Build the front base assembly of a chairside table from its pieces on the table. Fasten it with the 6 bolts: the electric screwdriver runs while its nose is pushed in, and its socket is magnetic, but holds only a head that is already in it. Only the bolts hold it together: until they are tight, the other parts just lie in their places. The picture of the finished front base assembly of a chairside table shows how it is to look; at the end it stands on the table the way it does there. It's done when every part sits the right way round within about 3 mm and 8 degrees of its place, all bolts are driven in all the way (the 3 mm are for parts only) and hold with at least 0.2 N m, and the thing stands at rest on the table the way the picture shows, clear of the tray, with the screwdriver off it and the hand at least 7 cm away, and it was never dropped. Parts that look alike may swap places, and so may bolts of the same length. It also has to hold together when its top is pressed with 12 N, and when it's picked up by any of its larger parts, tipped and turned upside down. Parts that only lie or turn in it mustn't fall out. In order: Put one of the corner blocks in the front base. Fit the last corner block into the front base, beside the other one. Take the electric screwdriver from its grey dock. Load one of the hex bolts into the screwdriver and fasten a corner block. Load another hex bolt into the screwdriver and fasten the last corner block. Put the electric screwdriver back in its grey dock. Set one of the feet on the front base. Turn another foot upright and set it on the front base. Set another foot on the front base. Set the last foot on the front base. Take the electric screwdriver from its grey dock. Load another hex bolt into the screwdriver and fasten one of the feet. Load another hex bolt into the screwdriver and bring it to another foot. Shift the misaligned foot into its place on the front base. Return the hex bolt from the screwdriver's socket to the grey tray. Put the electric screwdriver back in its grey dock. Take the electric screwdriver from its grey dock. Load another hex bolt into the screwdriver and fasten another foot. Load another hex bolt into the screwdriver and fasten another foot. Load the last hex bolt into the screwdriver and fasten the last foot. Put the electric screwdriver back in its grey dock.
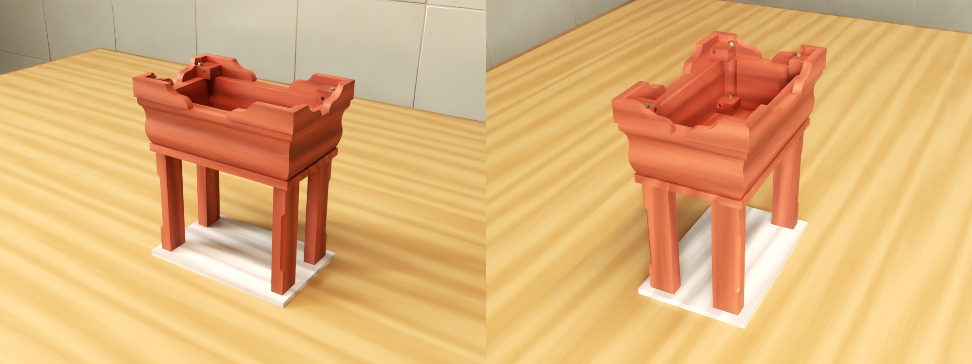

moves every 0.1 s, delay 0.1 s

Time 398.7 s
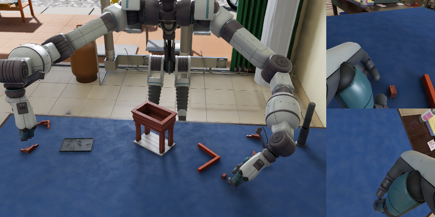C533 R368692502466589530542543420000t521546653i525571655m508555593e377655613 L569754505448579533551497586018t524469633i526415635m508446593e635684615

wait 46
L500495500
L500489500
L500485500
L500486501
L500490500
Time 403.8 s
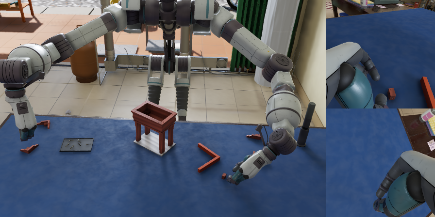C533 R368692502466589530542543420000t521546653i525571655m508555593e377655613 L569750505449579533551497586018t524469633i525415635m508446593e637682615

hold
hold
hold
hold
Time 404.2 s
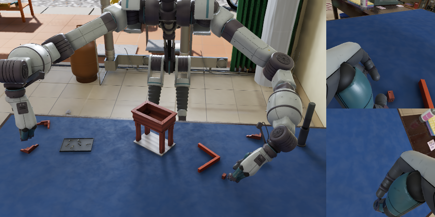C533 R368692502466589530542543420000t521546653i525571655m508555593e377655613 L569748505448579533551497586018t524469633i525415635m508446593e637681615

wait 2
Li500499500
Lt501502504i499496506
Lt501513514i497483516
Lt499528519i496468518
Lt501537514i498463510
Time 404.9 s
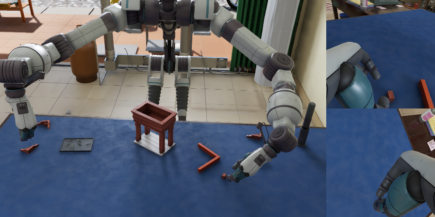C533 R368692502466589530542543420000t521546653i525571655m508555593e377655613 L569748505448579533551497586041t525482647i522396652m508446593e637681615

Lt498529505i499478502
Lt498516499i501490498
Lt497506499
Lt498504499
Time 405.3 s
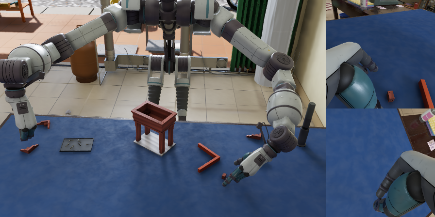C533 R368692502466589530542543420000t521546653i525571655m508555593e377655613 L569748505448579533551497586081t522512652i522376655m508446593e637681615

hold
Lt500501500
Li499494498
L500499501501498499500t500493502i499502500e504494501
L499498504504491494500t500489501i499506500
L499495507507483490500t500489501i500510500
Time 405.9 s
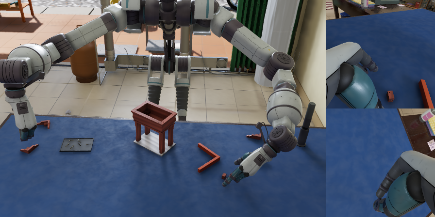C533 R368692502466589531542543420000t521546653i525571655m508555593e377655613 L569748506449580533547493588074t521508653i521381656m508446593e639679616

L498494509508479488500t500490500i500507499
L498494508508477488500t500491500
L498496507507477488500t500490500i500505499
L498497506505477489500t500489500i500507500e510471502
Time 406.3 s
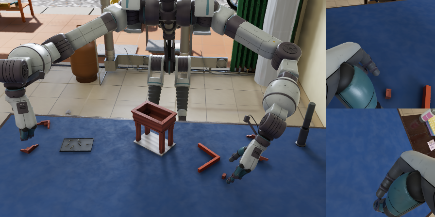C533 R368692503466589530542543420000t521546653i525571655m508555593e377655613 L569746509454585526515478596058t521495653i521389655m508446593e647667619

L498497506504476489500t500489500i500509500
L498496506503475489500t500490500i500510500
L498496507503475489500t500490500i500511500
L497496507502476489500t500491500i500511500
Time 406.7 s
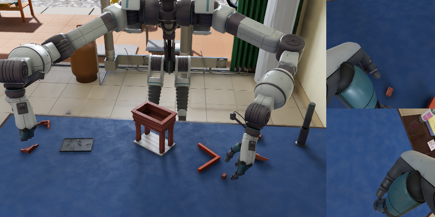C533 R368692503466589531542543420000t521546653i525571655m508555593e377655613 L568745511460590515478474594039t521482653i521401655m508446593e649659620

L497497507500475489500t500491500i501511500
L496497506499475489500t500491500i501511500
L497497507498475490500t500491500i501506500e490499487
L496497507497475490500t500491500i501506500
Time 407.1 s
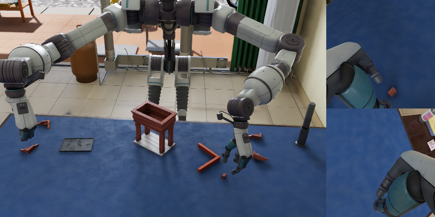C533 R368692502466589530542543420000t521546653i525571655m508555593e377655613 L568743513469595500444482581021t521471653i523414655m509446593e646658617

L496498508495476489500t500497500i500504500
L494497508494476489500i500501500
L494500510494477489500t500494499i500507499m500500499
L493504509494480491500t501488497i502513497m500501496e477508481
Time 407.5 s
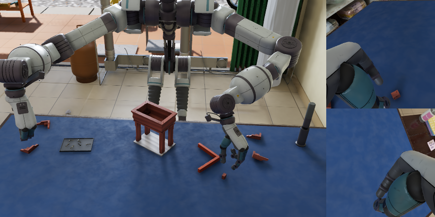C533 R368692502466589530542543420000t521546653i525571655m508555593e377655613 L567742516485597483419497558015t521467653i523418655m509446593e640661611

L494510502497488494500t501485496i502515496
L495513497t499503501i499495501m500500502
L498511497t499508502m500500503
hold
